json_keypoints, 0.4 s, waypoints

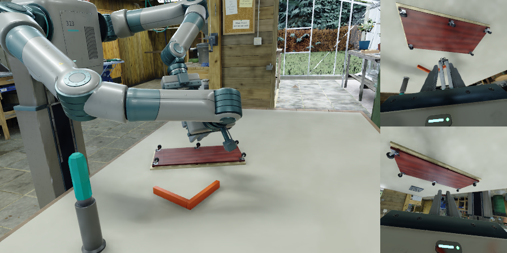R 616 -127 859, -53 63 -57, -77 -64 0, 14. L 596 -105 903, 37 -44 -82, 77 64 0, 35. Base. Camera 882 -897 1156, -33 89 -30, 94 33 -5
{"right": {"points": [679.5, -202.8, 927.4, 629.1, -116.5, 858.8, 603.1, -138.4, 858.9]}, "left": {"points": [551.9, -52.5, 1001.4, 617.2, -87.3, 902.9, 575.1, -122.6, 902.9]}, "base": [0.0, 0.0, 0.000]}

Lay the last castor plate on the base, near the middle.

{"right": {"points": [679.5, -202.7, 927.5, 623.9, -120.9, 858.9, 608.3, -134.1, 858.8]}, "left": {"points": [556.2, -57.4, 993.3, 614.5, -98.0, 894.8, 586.5, -121.5, 894.8]}, "base": [0.0, 0.1, 0.000]}
